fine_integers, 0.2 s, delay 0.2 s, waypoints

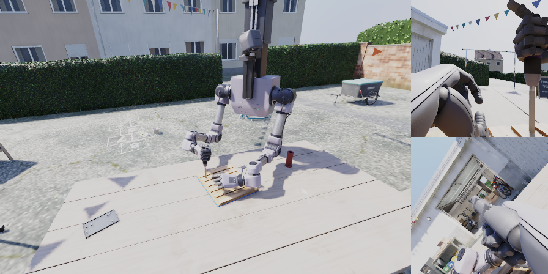R 452 -29 213, -44 90 2, 90 44 6, 0, tips 65 95 80, 21 35 64, 5 32 59, -11 30 56, -27 40 69. L 529 6 64, 11 -85 -51, -77 25 -58, 3, tips 15 -33 108, 22 -60 109, 5 -43 74, -11 -40 66, -27 -37 59. Base. Camera 1246 507 734, -73 -55 -41, -59 81 -5
45222,-2903,21304,-8192,-14043,-9164,0,6545,9521,7987,2099,3474,6378,500,3165,5874,-1058,2978,5628,-2738,4015,6940,52943,608,6389,11349,-22007,13175,302,1501,-3349,10792,2202,-5961,10934,500,-4341,7393,-1129,-3998,6615,-2698,-3729,5910,0,0,0

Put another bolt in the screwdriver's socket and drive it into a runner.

45210,-3013,20880,-8094,-13945,-9217,0,6442,9583,7985,2099,3715,6104,500,3567,5639,-1059,3111,5402,-2752,4085,6832,52905,597,6371,11357,-22016,13159,332,1521,-3278,10789,2227,-5964,10931,500,-4342,7403,-1144,-3989,6531,-2721,-3718,5910,2,-6,1
